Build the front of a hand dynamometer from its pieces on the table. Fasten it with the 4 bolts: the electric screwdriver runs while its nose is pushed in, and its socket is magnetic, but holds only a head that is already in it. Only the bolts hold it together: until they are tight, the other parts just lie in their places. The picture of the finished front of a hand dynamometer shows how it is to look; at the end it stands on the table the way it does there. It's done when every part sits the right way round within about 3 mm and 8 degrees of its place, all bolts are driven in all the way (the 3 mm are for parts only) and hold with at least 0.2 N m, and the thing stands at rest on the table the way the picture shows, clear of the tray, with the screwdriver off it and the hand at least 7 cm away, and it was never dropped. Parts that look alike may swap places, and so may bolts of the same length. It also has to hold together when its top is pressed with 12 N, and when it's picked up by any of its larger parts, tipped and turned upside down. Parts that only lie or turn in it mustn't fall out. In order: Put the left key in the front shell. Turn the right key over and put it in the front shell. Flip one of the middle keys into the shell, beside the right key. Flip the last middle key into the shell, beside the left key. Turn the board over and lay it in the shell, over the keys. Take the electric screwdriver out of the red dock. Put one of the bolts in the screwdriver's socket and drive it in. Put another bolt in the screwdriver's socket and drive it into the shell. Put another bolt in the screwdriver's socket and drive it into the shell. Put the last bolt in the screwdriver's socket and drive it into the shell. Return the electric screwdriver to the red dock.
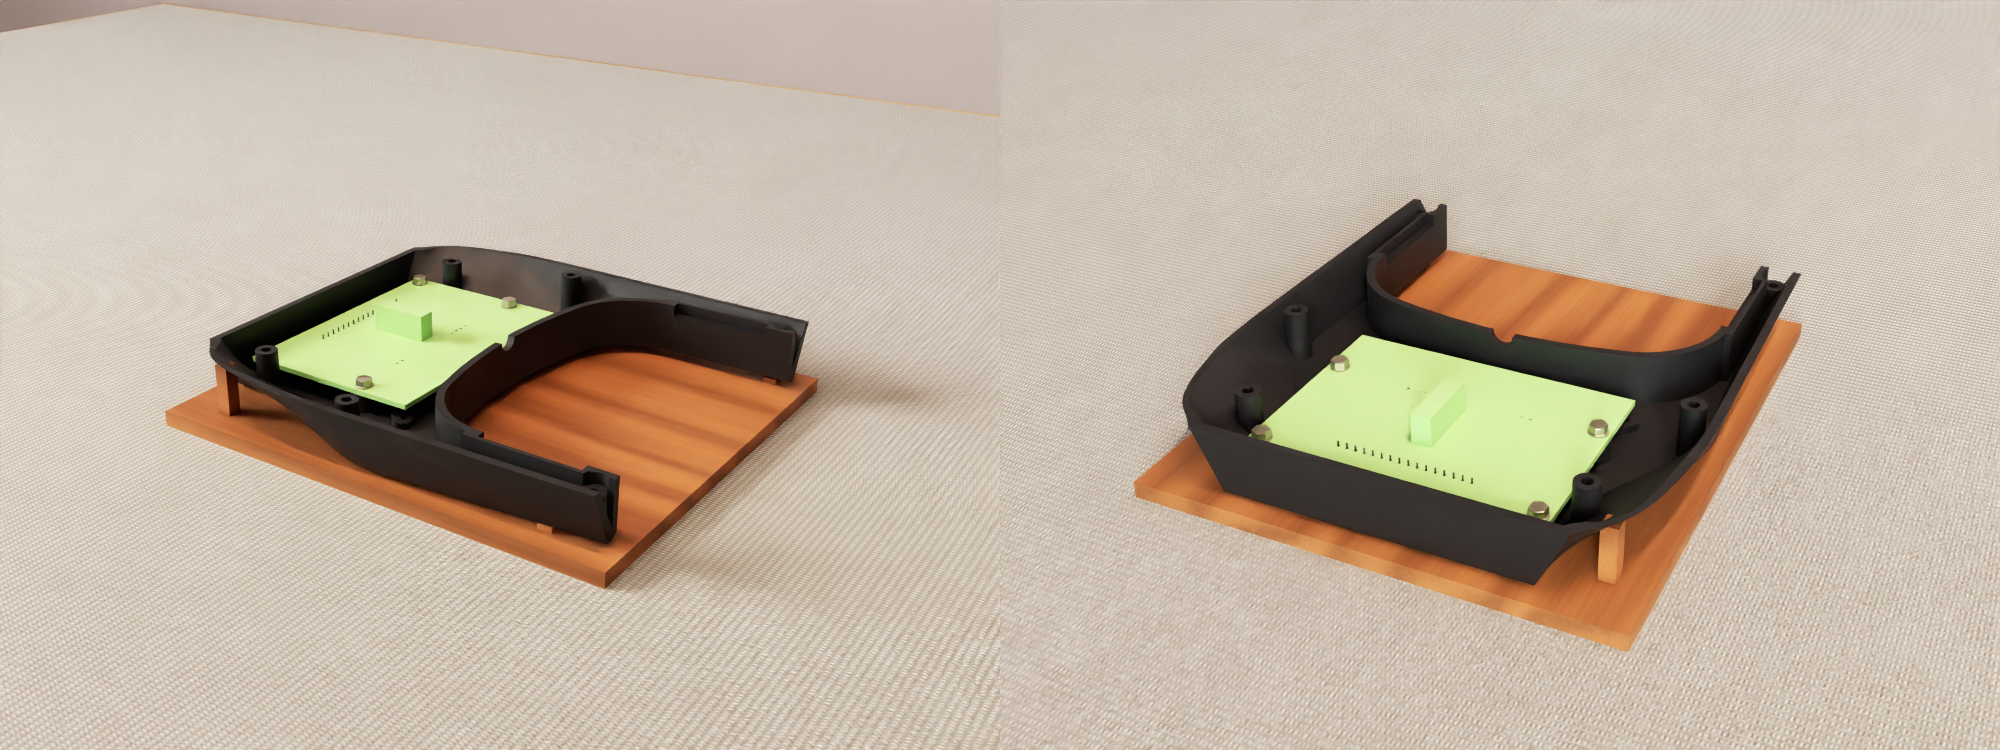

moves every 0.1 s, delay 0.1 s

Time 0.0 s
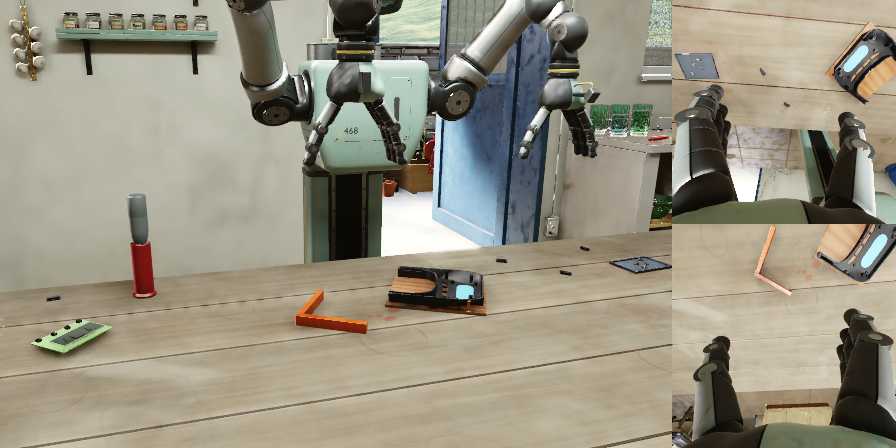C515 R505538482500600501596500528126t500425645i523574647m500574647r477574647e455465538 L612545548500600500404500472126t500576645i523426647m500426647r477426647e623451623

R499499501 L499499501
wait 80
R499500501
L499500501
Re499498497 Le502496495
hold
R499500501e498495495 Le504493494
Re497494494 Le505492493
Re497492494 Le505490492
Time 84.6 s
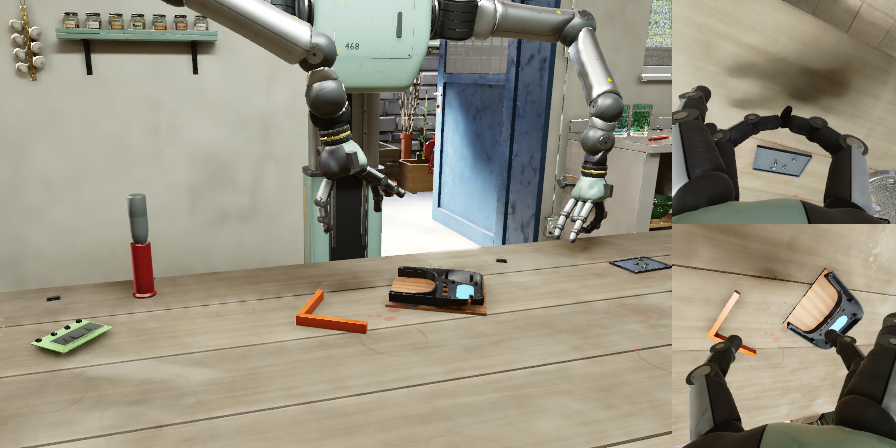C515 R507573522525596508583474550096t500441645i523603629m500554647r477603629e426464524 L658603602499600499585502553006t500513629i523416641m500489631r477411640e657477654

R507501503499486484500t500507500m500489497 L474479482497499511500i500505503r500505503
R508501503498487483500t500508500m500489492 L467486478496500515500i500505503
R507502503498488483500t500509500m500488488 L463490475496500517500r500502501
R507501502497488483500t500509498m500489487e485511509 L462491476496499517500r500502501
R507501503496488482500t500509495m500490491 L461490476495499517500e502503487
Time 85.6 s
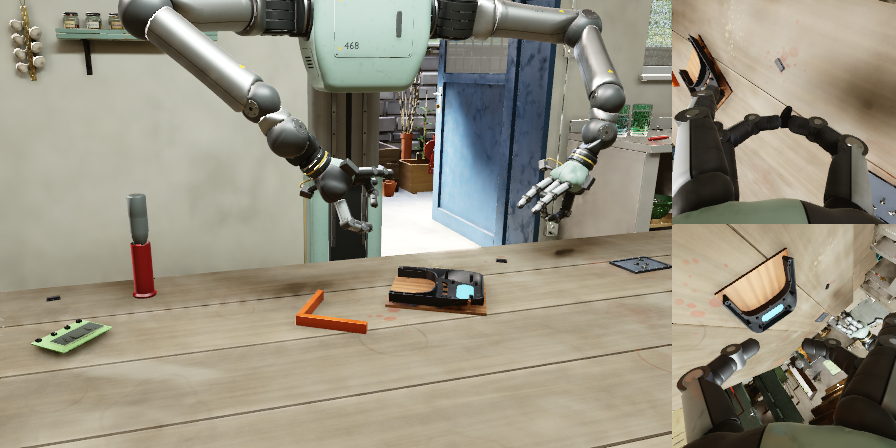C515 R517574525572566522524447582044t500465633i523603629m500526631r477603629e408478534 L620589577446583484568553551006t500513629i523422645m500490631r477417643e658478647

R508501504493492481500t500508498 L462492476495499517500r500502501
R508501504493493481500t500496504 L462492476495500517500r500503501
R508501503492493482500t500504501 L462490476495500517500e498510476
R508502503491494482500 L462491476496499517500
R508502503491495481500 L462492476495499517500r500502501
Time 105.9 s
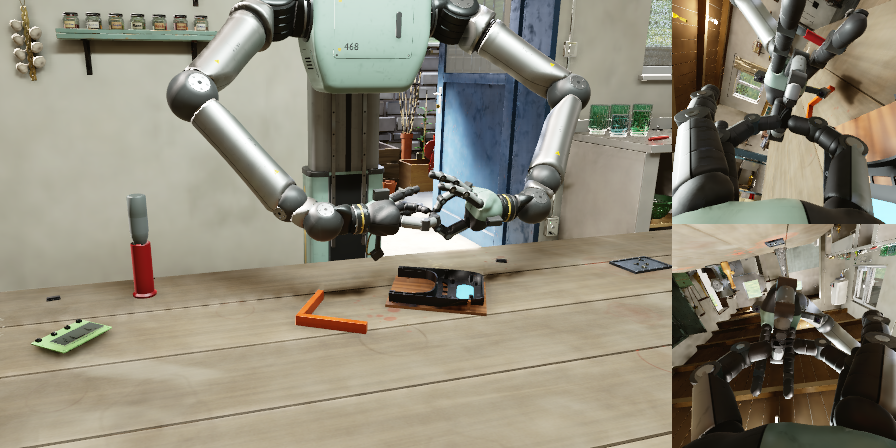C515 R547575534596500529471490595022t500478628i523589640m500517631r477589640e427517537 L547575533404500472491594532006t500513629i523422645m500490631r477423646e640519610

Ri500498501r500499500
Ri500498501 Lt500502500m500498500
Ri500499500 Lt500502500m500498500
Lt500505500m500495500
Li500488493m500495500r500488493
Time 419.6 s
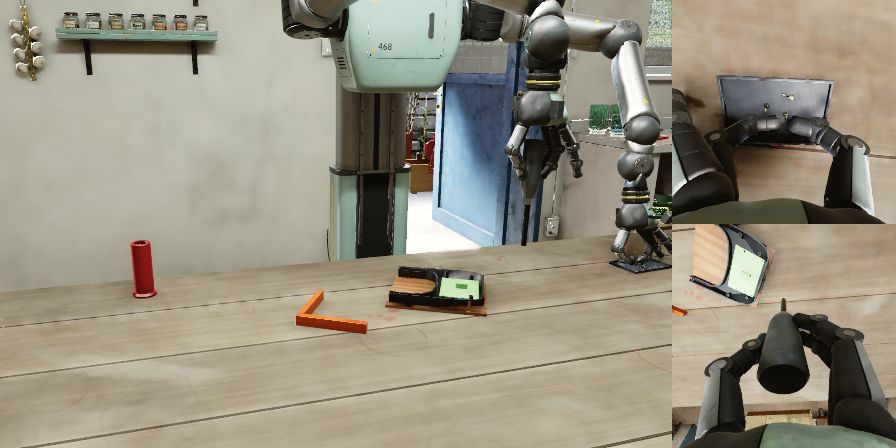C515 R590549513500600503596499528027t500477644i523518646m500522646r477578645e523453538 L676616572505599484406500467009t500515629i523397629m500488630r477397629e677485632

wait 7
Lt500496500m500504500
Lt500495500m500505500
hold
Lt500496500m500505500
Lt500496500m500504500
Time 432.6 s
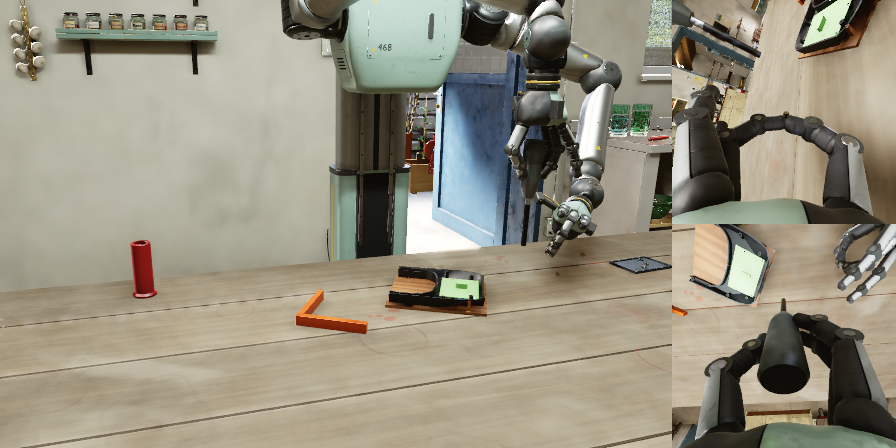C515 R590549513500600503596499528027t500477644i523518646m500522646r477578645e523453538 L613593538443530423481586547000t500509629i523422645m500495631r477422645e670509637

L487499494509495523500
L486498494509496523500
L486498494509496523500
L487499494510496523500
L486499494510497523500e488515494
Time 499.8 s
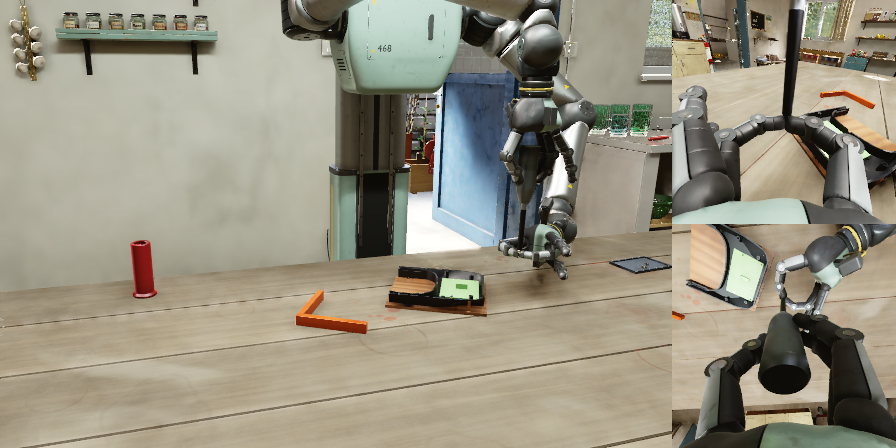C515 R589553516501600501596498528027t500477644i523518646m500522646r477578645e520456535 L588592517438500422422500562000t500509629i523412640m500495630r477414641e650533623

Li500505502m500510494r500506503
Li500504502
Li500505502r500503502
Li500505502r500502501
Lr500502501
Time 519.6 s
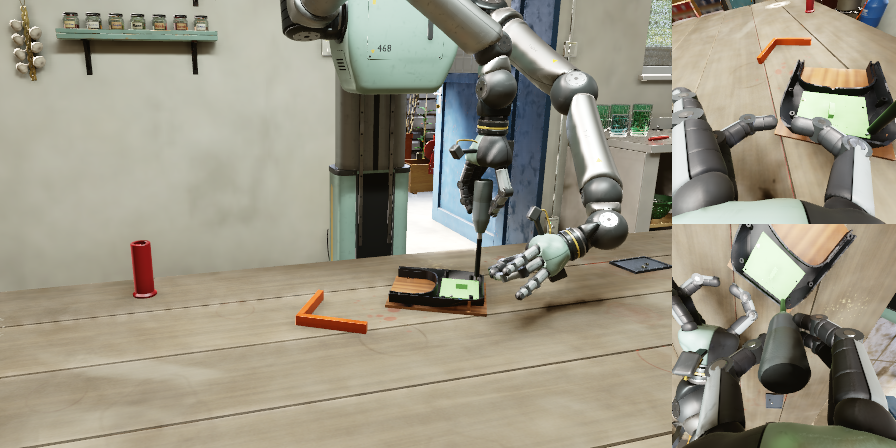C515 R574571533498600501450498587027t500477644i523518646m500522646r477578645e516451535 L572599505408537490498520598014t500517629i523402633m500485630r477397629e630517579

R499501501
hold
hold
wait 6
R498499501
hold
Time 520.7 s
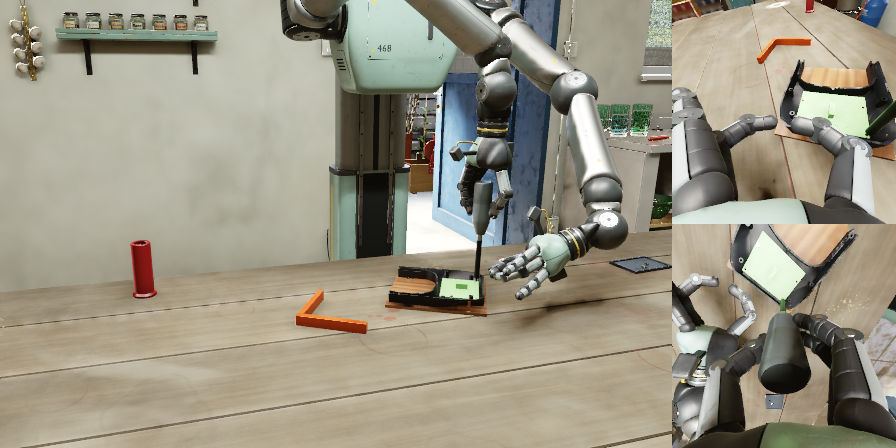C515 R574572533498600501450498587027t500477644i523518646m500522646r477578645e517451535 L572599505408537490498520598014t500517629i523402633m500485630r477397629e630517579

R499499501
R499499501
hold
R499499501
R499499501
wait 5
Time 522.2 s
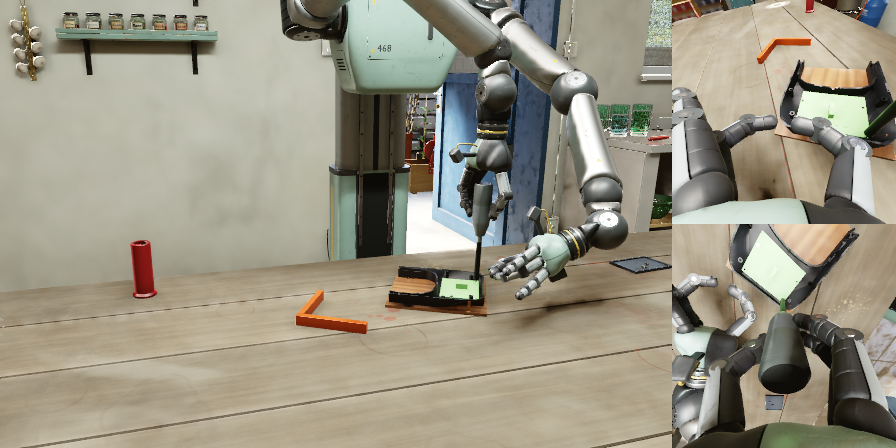C515 R574573533498600501450498587027t500477644i523518646m500522646r477578645e517452535 L572599505408537490498520598014t500517629i523402633m500485630r477397629e630517579

R498504501i500477490m500475490
R498503501
hold
R498503501
hold
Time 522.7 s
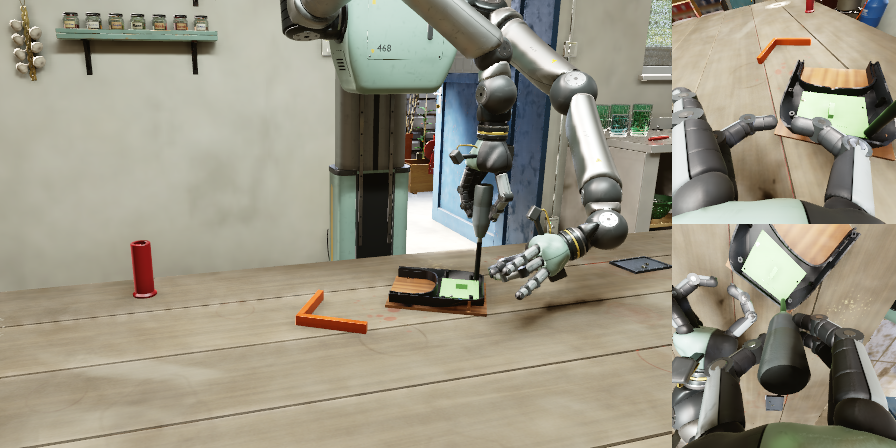C515 R574574533498600501450498587027t500477644i523518646m500521646r477578645e517453535 L572599506408537490498520598014t500517629i523402633m500485630r477397629e630517579

R498503501
hold
R498503501
R498503502500501500500
hold
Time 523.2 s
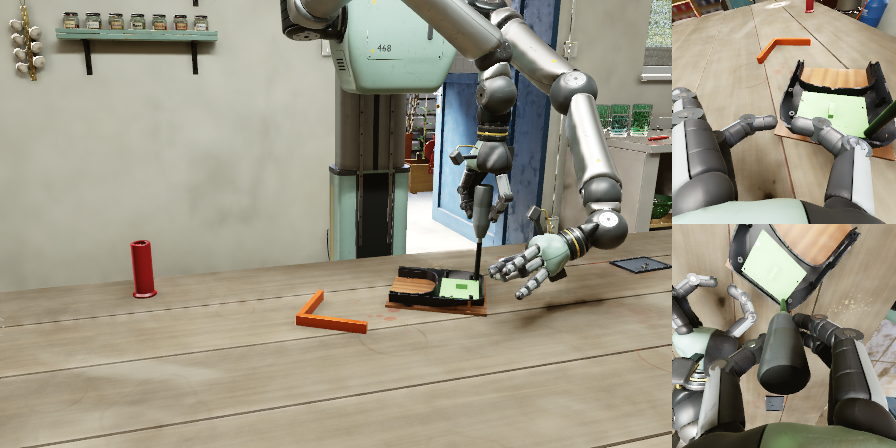C515 R574574533498600501450498587027t500477644i523518646m500521646r477578645e517453535 L572599506408537490498520598014t500517629i523402633m500485630r477397629e630517579

R498503501
hold
R498503501
hold
R498503501
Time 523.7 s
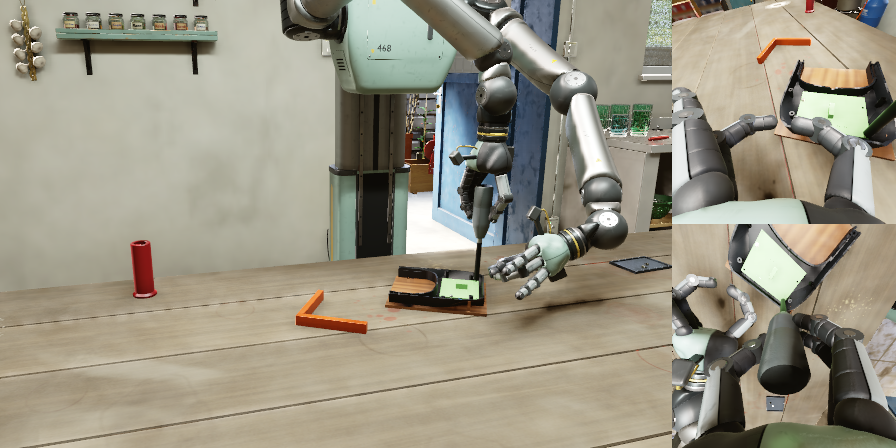C515 R574574533498600501451498587027t500477644i523518646m500521646r477578645e517453535 L572599506408537490498520598014t500517629i523402633m500485630r477397629e630517579

hold
R498503501
hold
R498503501
R498504501500501500500
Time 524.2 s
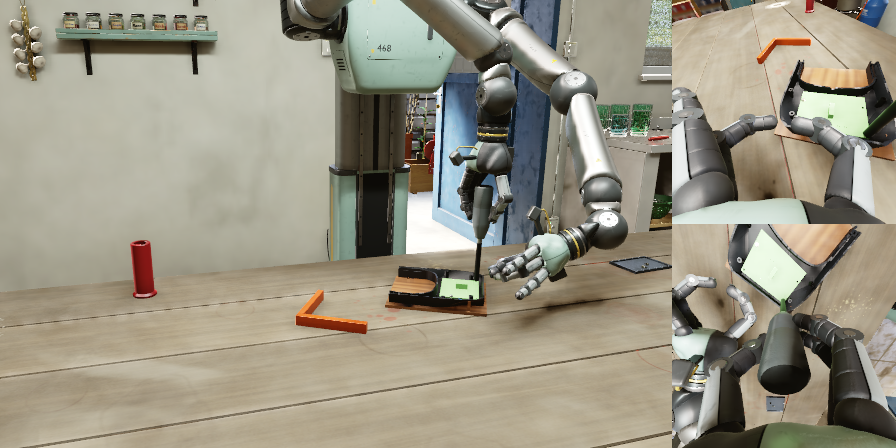C515 R574575533498600501451498587027t500477644i523518646m500521646r477578645e517453535 L572599506408537490498520598014t500517629i523402633m500485630r477397629e630517579

R498503501
hold
R498503501
hold
hold
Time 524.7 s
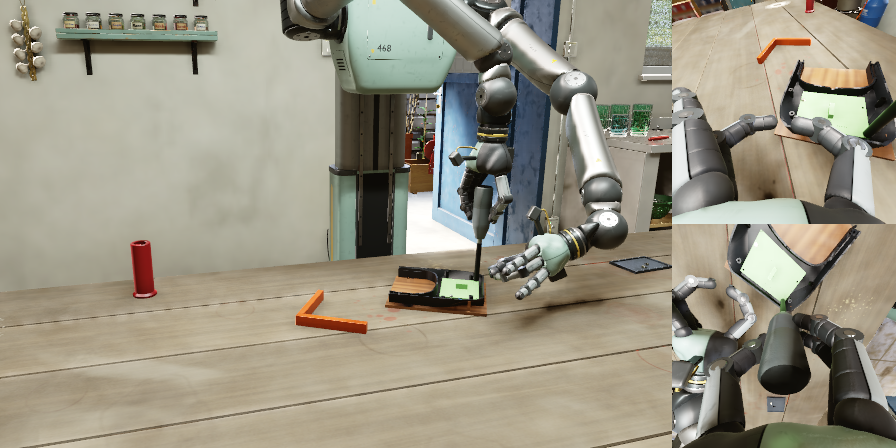C515 R574575534498600501452498588027t500477644i523518646m500521646r477578645e517454534 L572599506408537490498520598014t500517629i523402633m500485630r477397629e630517579

R498503501
hold
hold
R498503501
R498503501500501500500
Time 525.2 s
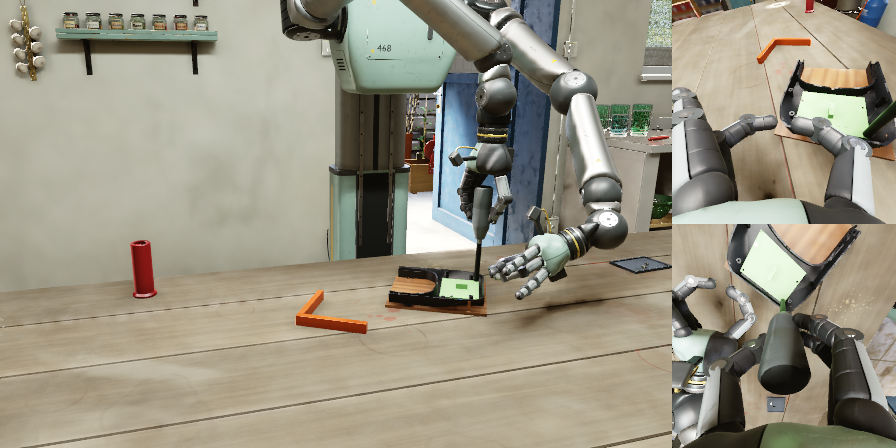C515 R574575534498600501452498588027t500477644i523518646m500521646r477578645e517454534 L572599506408537490498520598014t500517629i523402633m500485630r477397629e630517579

hold
R498503501
hold
R498504501
R499498501
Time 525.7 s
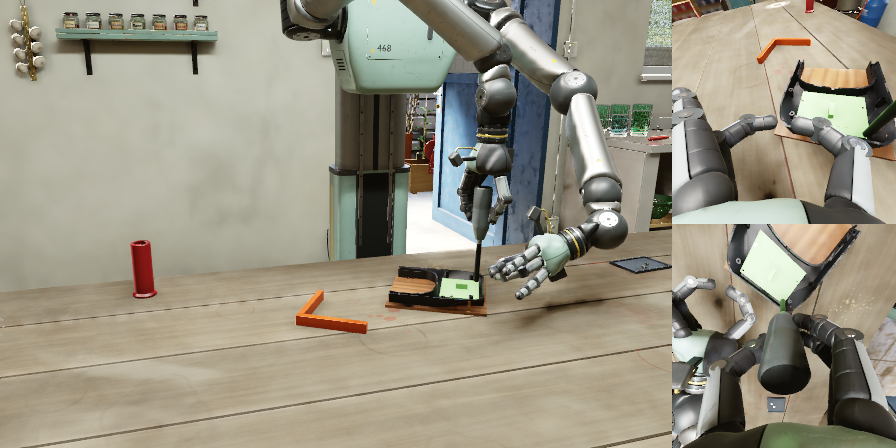C515 R574575534498600501452498588027t500477644i523518646m500521646r477578645e517454534 L572599506408537490498520598014t500517629i523402633m500485630r477397629e630517579

R499498501500500500500
hold
hold
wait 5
R498500501 L496502501
R498499501e497507497 L493506502
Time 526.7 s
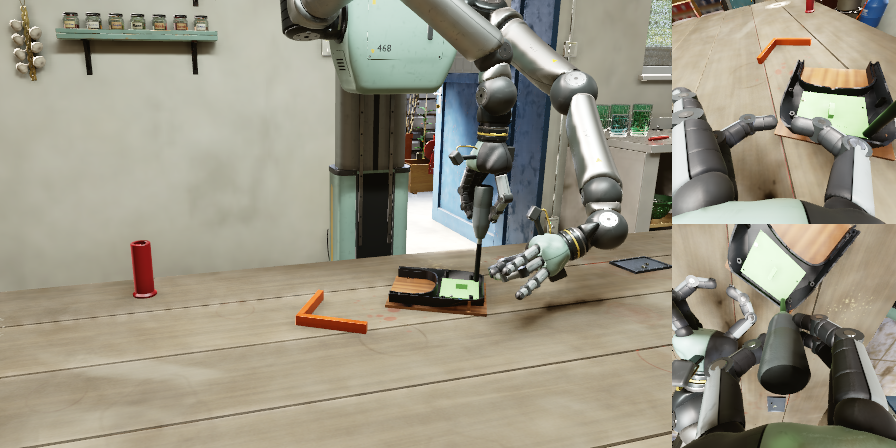C515 R574574534498600501452498588027t500477644i523518646m500521646r477578645e517454535 L572599505408537490498520598014t500517629i523402633m500485630r477397629e630517579

R498499500 L489510502
R498499500e497508497 L489512501
L492509501
L496506501
L498504501
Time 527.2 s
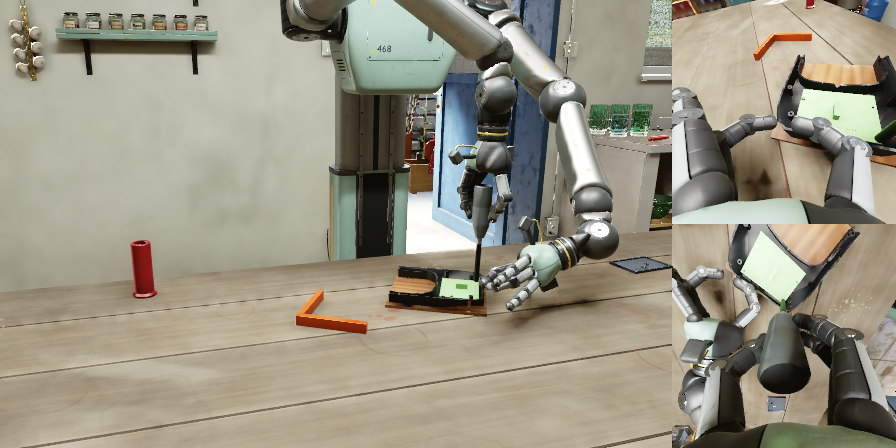C515 R574574533498600501452498588027t500477644i523518646m500522646r477578645e515456533 L568605505408537490498520598014t500517629i523402633m500485630r477397629e623521579

L498504502
L499503502
L499501502
hold
hold
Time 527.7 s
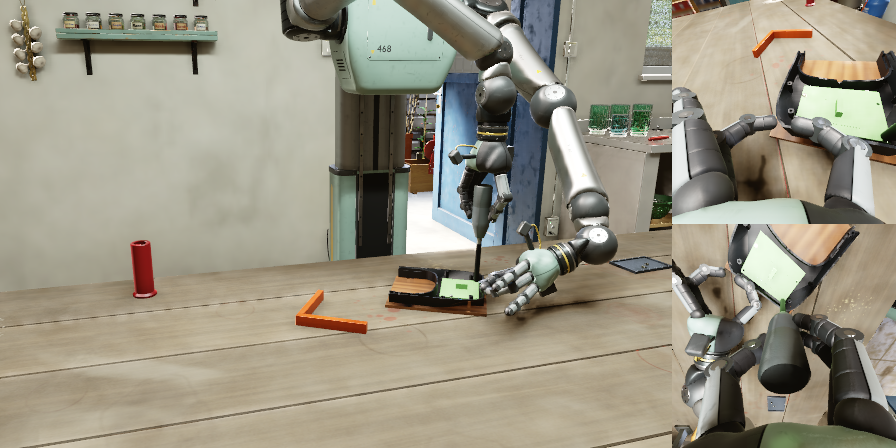C515 R574574534498600501452498588027t500477644i523518646m500522646r477578645e515456533 L568607505408537490498520598014t500517629i523402633m500485630r477397629e619524578

hold
hold
hold
hold
Lt500500501
hold
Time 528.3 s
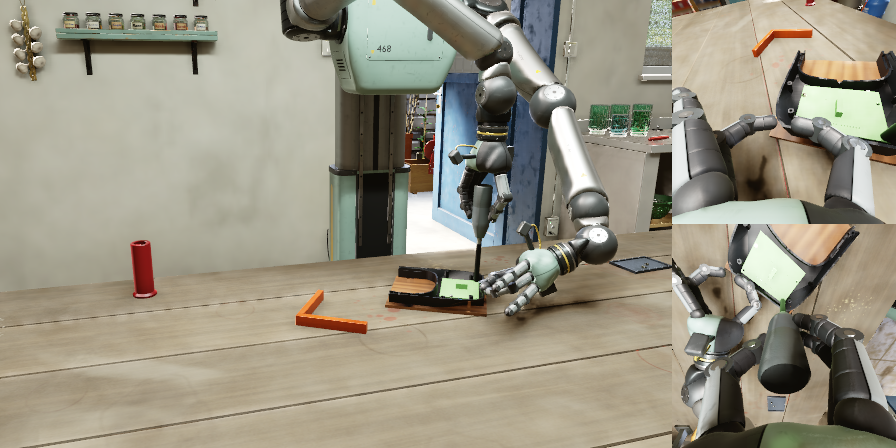C515 R574574534498600501452498588027t500477644i523518646m500522646r477578645e515456533 L568607505408537490498520598014t500517629i523402633m500485630r477397629e619524578

R499497501
R499495501
R499493500
R499491500
R499491501
R499491501
R499491500 L499498502
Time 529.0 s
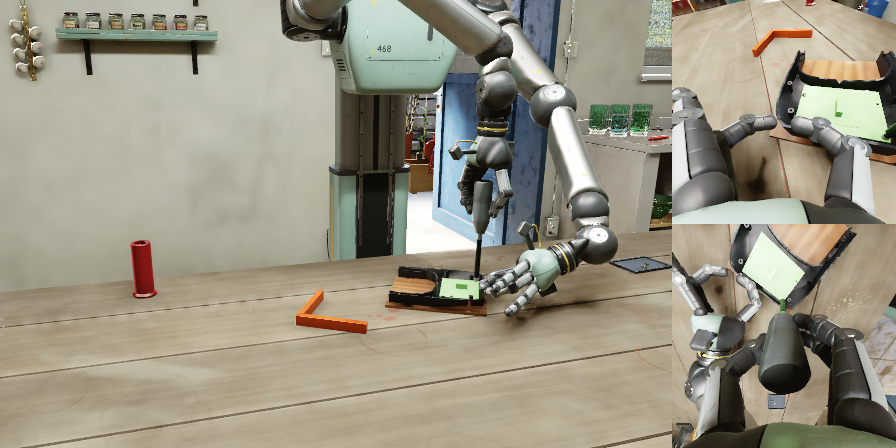C515 R574571534498600501452498588027t500477644i523518646m500522646r477578645e515454533 L568607505408538490498520598014t500517629i523402633m500485630r477397629e619524578

R499491500 L499495502
R499492501 L499491502
R499494501 L498489502
R499496501 L499492502t500500499
R499497501
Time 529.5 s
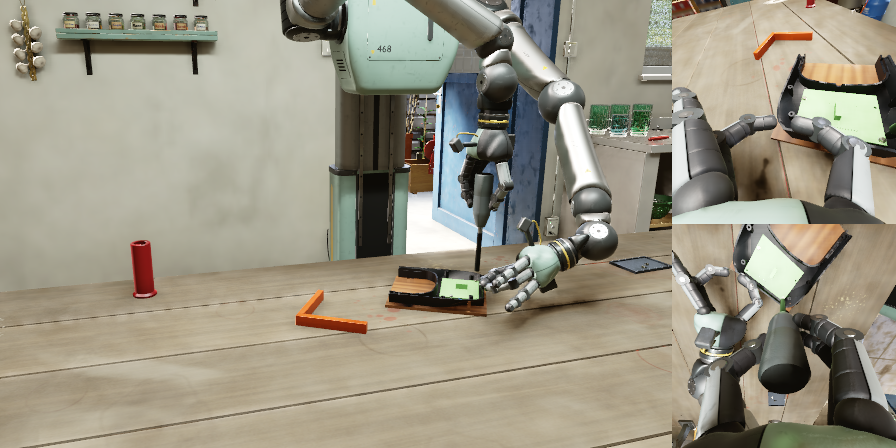C515 R574568533498600501452498588027t500477644i523518646m500522646r477578645e514452533 L567604505408537490498520598014t500517629i523402633m500485630r477397629e624521578

hold
hold
hold
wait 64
R499497501 L499496502
R499494501 L500492502
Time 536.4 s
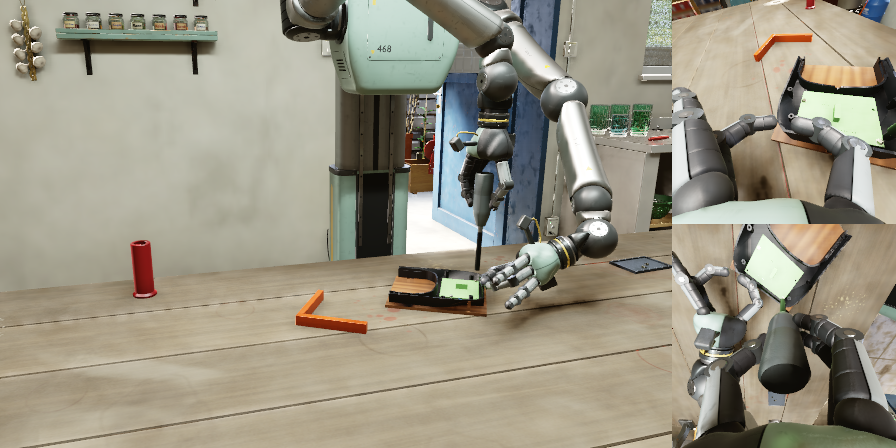C515 R574568533498600501452498588027t500477644i523518646m500522646r477578645e514451534 L567604505408537490498520598014t500517629i523402633m500485630r477397629e625520578

R499489501 L504488504502499498500t500498500m500502500
R498483501 L512486508505497496500t500499500i500496496m500501500r500502501
R498479501 L520487513507495495500i500497497r500503502
R499477502 L528492518510494493500i500498498m500501500r500504503
R500476501 L533496521513492492500
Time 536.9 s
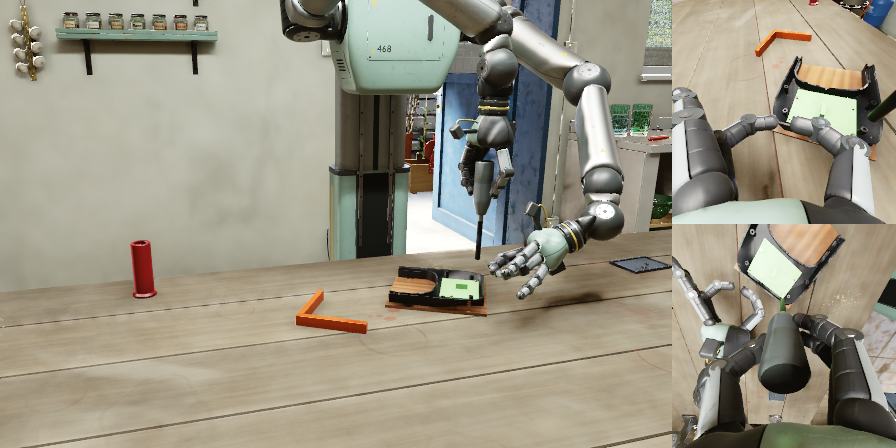C515 R574561533498600501452498588027t500477644i523518646m500522646r477578645e512448534 L574598509411544488493512599012t500516629i523403634m500486630r477400631e637512581

R499476501 L536499522514491491500t500499500e528477513
R498476501 L536500523513491491500r500502502
R498477501 L535500522513490491500m500501500
R499477500500501500500 L535500523513489491500
R500479499500503500500 L536499523512489491500i500496497e520481516
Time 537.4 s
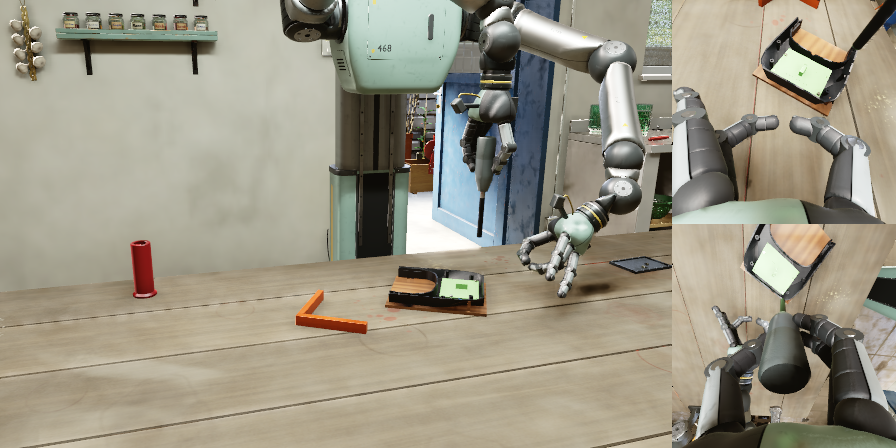C515 R574549533498600501452498588027t500477644i523518646m500522646r477578645e509440535 L594599521422561486475490596010t500515629i523404635m500487630r477402633e654500590

R501483497500508500500 L536499523511489491500r500495496
R503489496500514500500 L535500522511488491500t500499500e517489520
R504493493499518500500 L535501522511487491500i500496496
R505496492499522500500 L535500523511487491500i500496496
R506497491500524500500 L535500523510487491500r500499499
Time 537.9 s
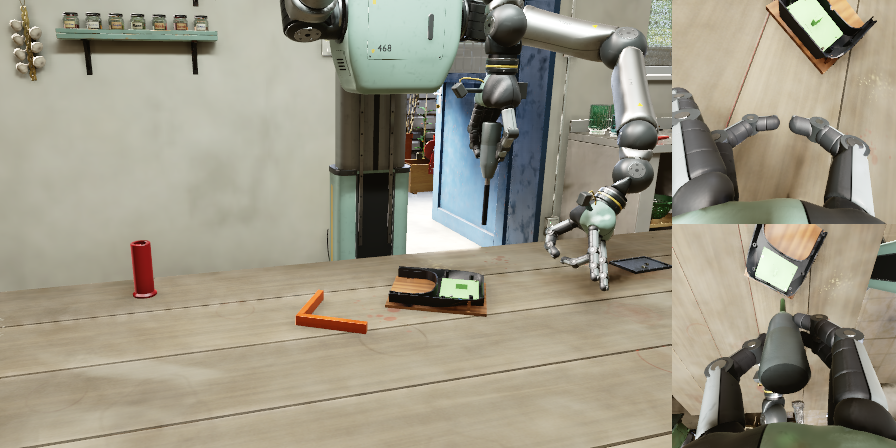C515 R576542531498600501474499596027t500477644i523518646m500522646r477578645e509438536 L615600533437576484451477584009t500515629i523401632m500488630r477398630e665492602

R506498491500524500500e506507499 L535500522509486492500
R505498491499524500500 L535500522509486492500e510496522
R505498492499524500500 L536500522508486491500
R506498492500524499500 L536501523508486491500
R506497491500524499500 L535500522507485491500
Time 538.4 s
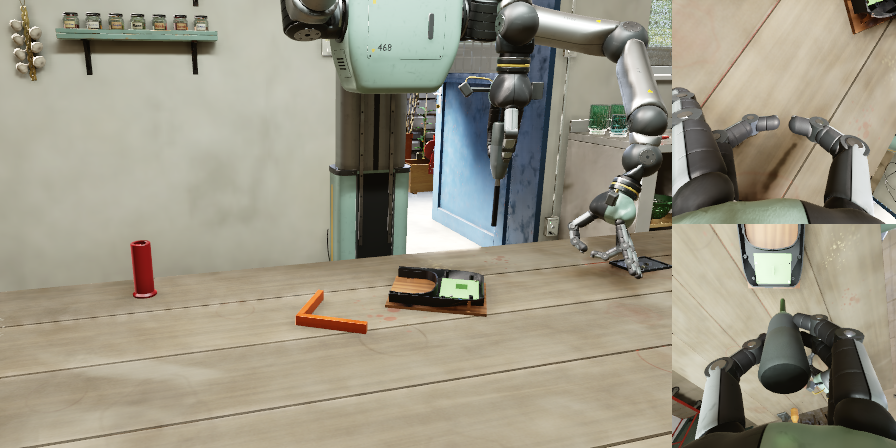C515 R580542525499600501519499598027t500477644i523518646m500522646r477578645e511442535 L635601545454587483427474564009t500514629i523401633m500488630r477397629e672488615

R505498490500524500500 L535501521506484492500
R505498490499525500500 L535501522506484492500
R506498492499524500500 L535501523506484491500
R506497492500524500500 L535500523505484491500e504493516
R506497492500523499500 L534500522504484492500
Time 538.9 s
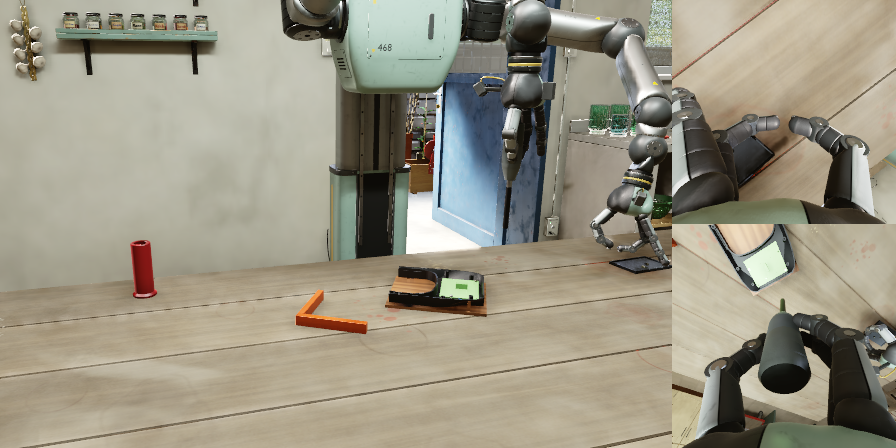C515 R584542520500600501561499579027t500477644i523518646m500522646r477578645e514447535 L655602556474595482409481536009t500514629i523401633m500488630r477397629e676485627

R505498492500522499500e509505504 L532500520503485492500e503501517
R504498493500520500500e511500507 L528501519502487493500e501511522
R504497494500518500500 L525500516502488494500e499516523
R504497495500516500500 L524500515502489494500e498517520
R502499494500515500500 L521502515501490495500e497518519
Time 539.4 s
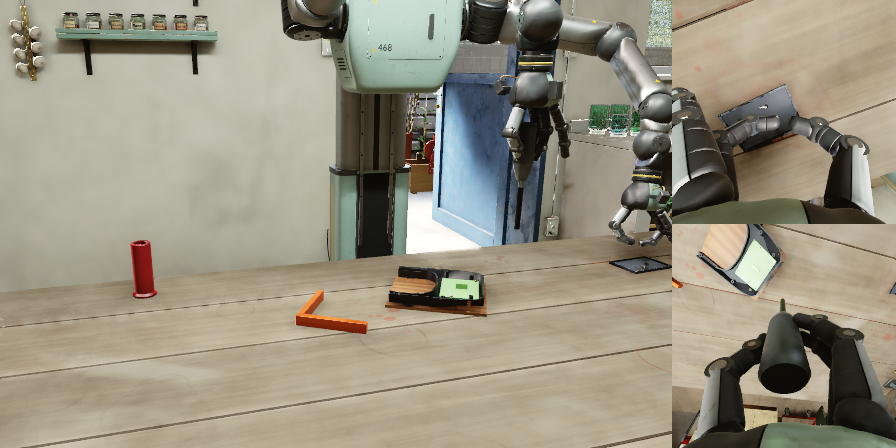C515 R587541516501600502585499553027t500477644i523518646m500522646r477578645e518448536 L671603565489598482401491512009t500514629i523401633m500488630r477397629e677487639

R503501494500515499500 L520504513500490495500e497517516
R503504495500515499500 L518507512501491495500e496515510
R501510498500511500500 L512512507500494496500
R500513499500505500500 L505516504
R499513500 L501515501500499499500
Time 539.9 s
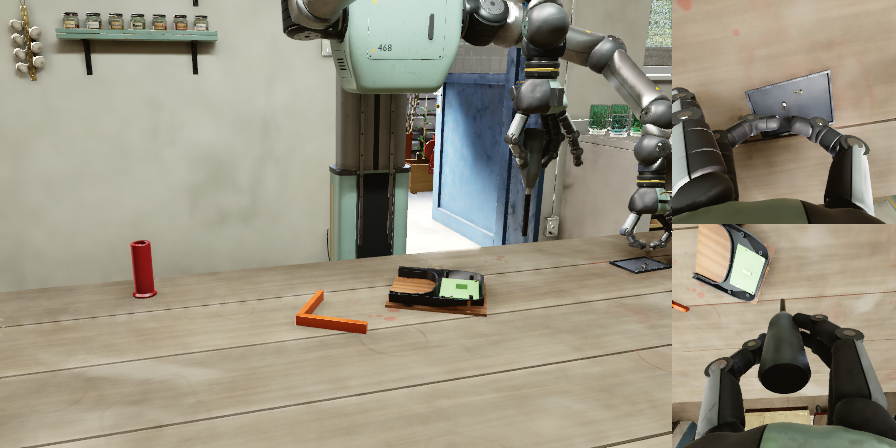C515 R590545513501600502596498529027t500477644i523518646m500522646r477578645e520453536 L682608572500599483400500496009t500514629i523401633m500488630r477397629e676494647

R498509501 L499510501
R498504502 L498505501
hold
hold
R498498501500501500500
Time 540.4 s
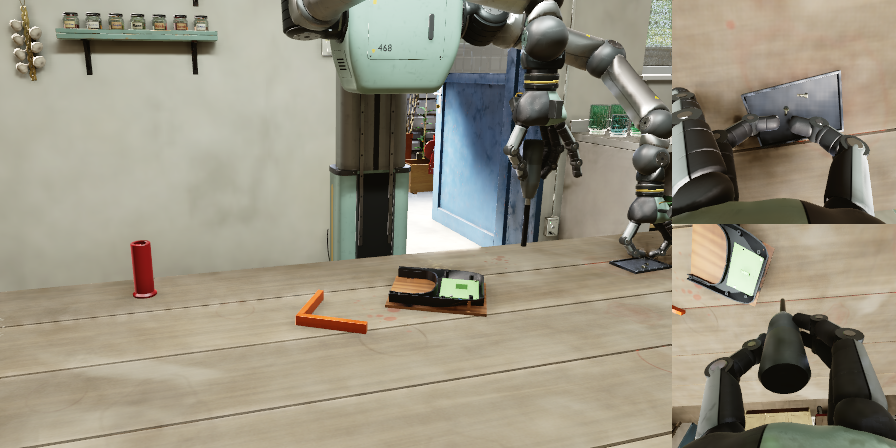C515 R590549513501600502596498529027t500477644i523518646m500522646r477578645e521456536 L682612572501599483400500495009t500514629i523401633m500488630r477397629e675497646

hold
hold
hold
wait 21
L499500500
L499504500500501500500
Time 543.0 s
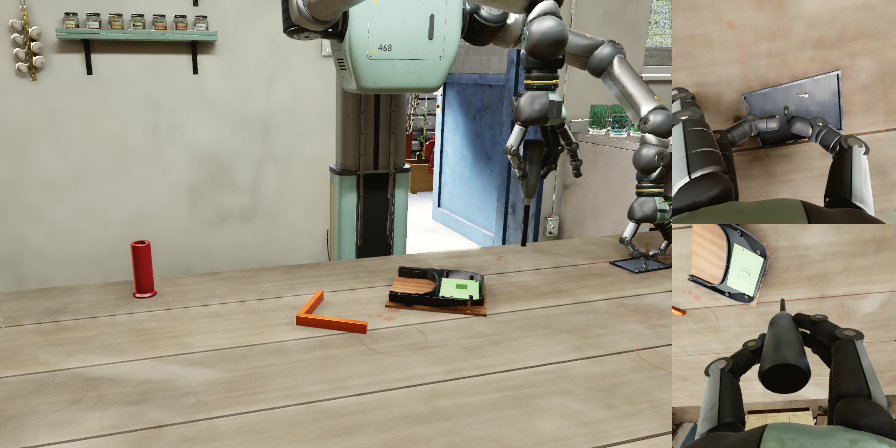C515 R590549513501600502596498528027t500477644i523518646m500522646r477578645e521456536 L682612572501599483400500495009t500514629i523401633m500488630r477397629e675497646

L499508500500502500500
L499507501
L498504500
L499502500
hold
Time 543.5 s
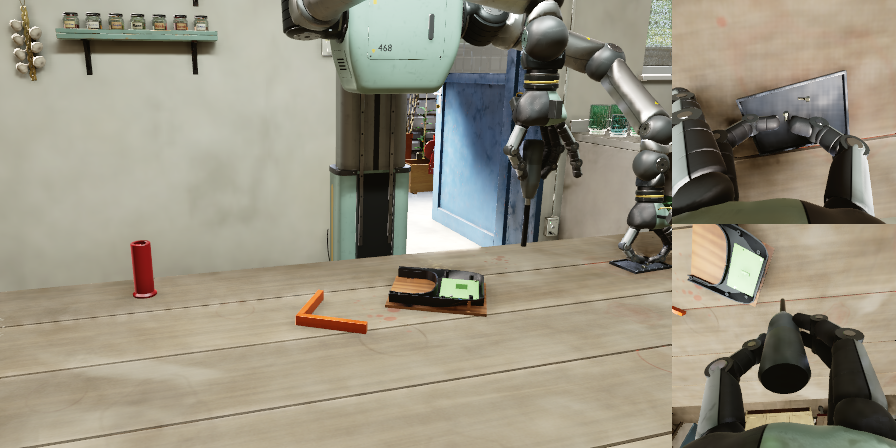C515 R590549513501600502596498528027t500477644i523518646m500522646r477578645e521456536 L682616572500599483400500497009t500514629i523401633m500488630r477397629e674499644

hold
L499499501
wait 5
Lt500498500m500502500
Lt500495500m500504500
Lm500504500
L499499500m500504500
Lt500496500m500504500
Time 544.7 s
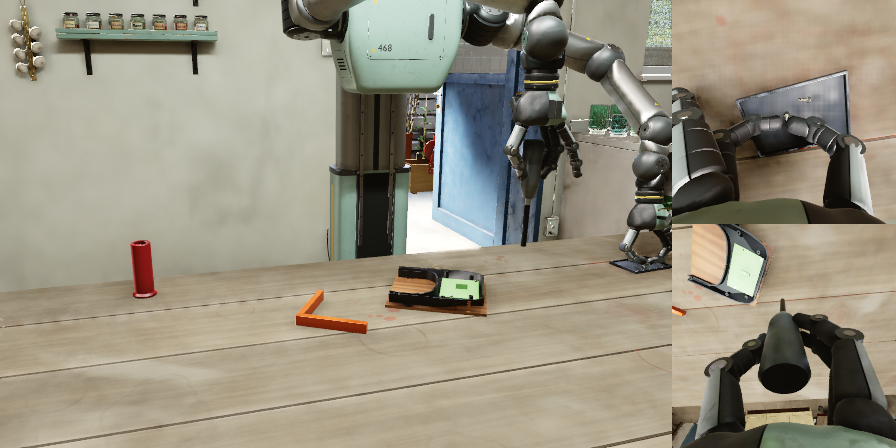C515 R590549513501600502596498528027t500477644i523518646m500522646r477578645e521456536 L682616572500599483400500497003t500511629i523401633m500491630r477397629e674499644

Lm500504500
Lt500497500
Lt500500499i500497497m500502499r500501501
Lt500500499i500499499m500502498r500504503
Lt500499499i500500499m500503498r500505504
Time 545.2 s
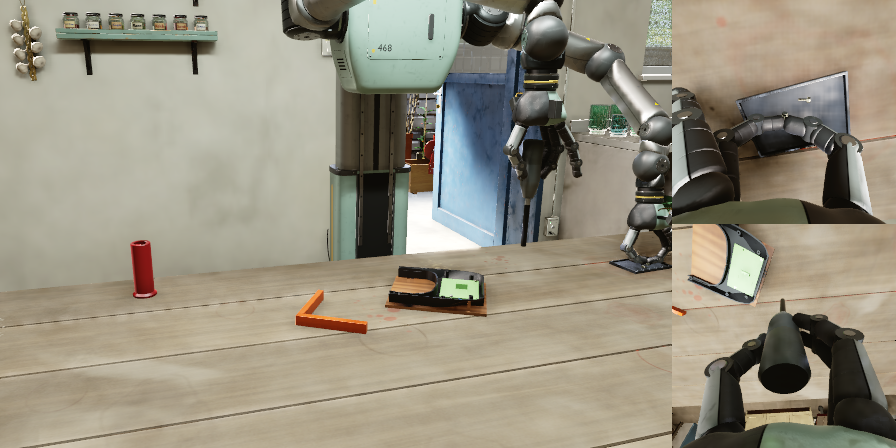C515 R590549513501600502596498528027t500477644i523518646m500522646r477578645e521456536 L682616572501599483400500497000t500508629i523402633m500494631r477398629e674499644

Li500500499r500505504
Li500499499r500506505
hold
Li500497498r500506505
hold
Lr500505504
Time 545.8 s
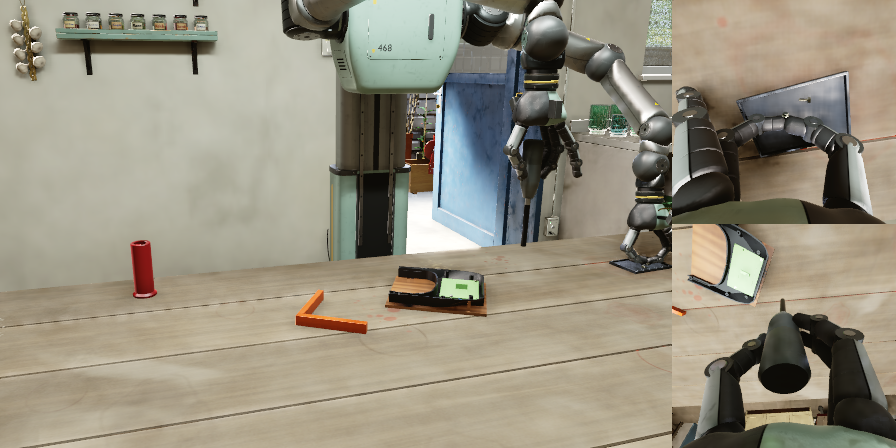C515 R590549513501600502596498528027t500477644i523518646m500522646r477578645e521456536 L682616572501599483400500497000t500509628i523405636m500494630r477401632e674499644

Lr500504503
hold
L498498501t500497499m500505498
L498496501t500495497i500502502m500508495r500506505
L499494501t500494496i500505504m500510494r500506505
L500491501i500506505r500506505
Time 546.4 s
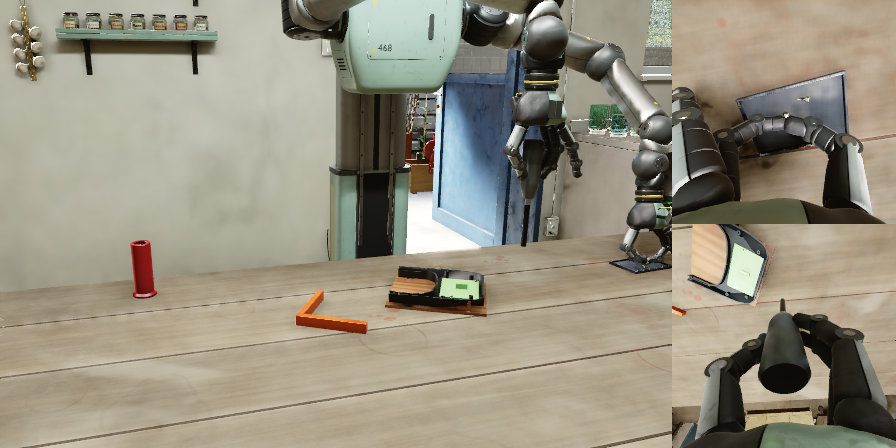C515 R590549512501600502596498528027t500477644i523518646m500522646r477578645e521456536 L682616572501599483400500497000t500508629i523403634m500494630r477402633e674499644

L499488500i500505504r500506504
L499486500i500504503
L499488501r500503502
Lr500505503
Lr500506503
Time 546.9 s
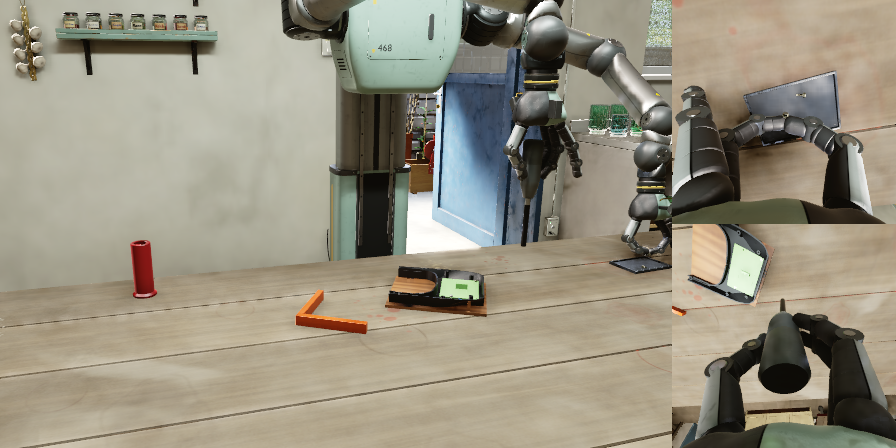C515 R590549513501600502596498528027t500477644i523518646m500522646r477578645e521456536 L682610572501599483400500497000t500508628i523410640m500494630r477410639e675496646

Lr500504502
Lr500504502
Lr500505502
hold
Lr500504502
Lr500503501
hold
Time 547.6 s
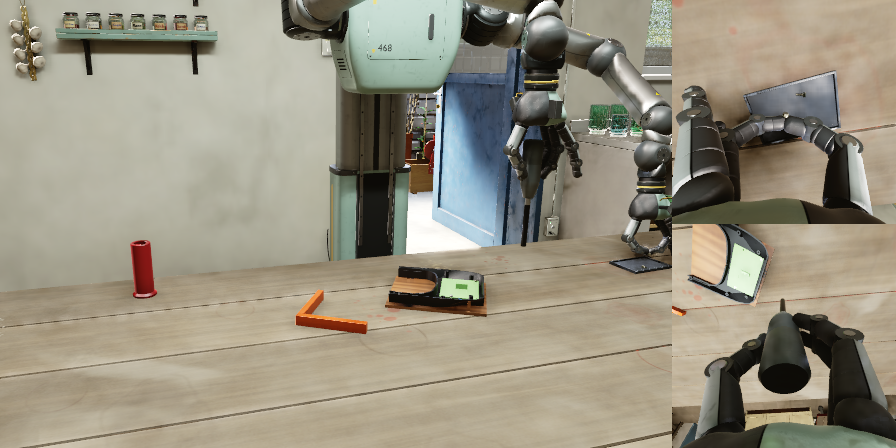C515 R590549513501600502596498528027t500477644i523518646m500522646r477578645e521456536 L682610572500599483400500497000t500508628i523410640m500495630r477421644e675496646

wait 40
L498496501
L499490501
L498483500499500500500
L494476498498502501500
L488474495496503503500
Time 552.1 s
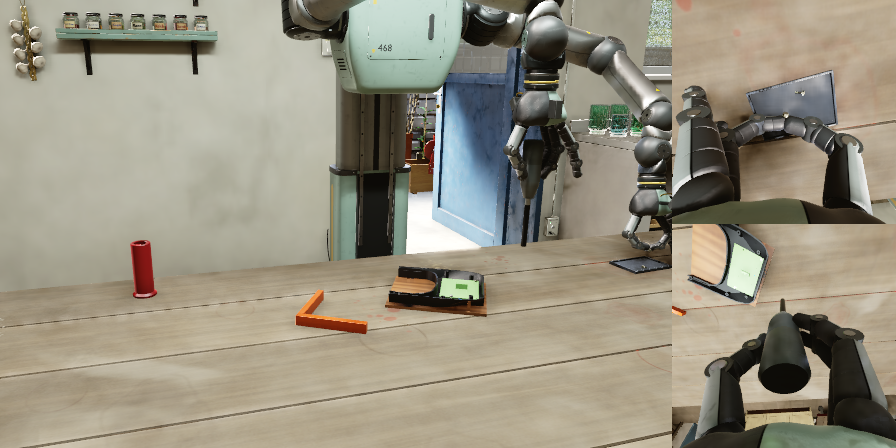C515 R590549512501600502596498528027t500477644i523518646m500522646r477578645e521456536 L682607572500598483400500497000t500508628i523410640m500495630r477423645e676494647

L480480492492505505500
L474487489490506507500
L469492486488508508500
Ri500478491 L466495483486509509500
L464496484485508508500
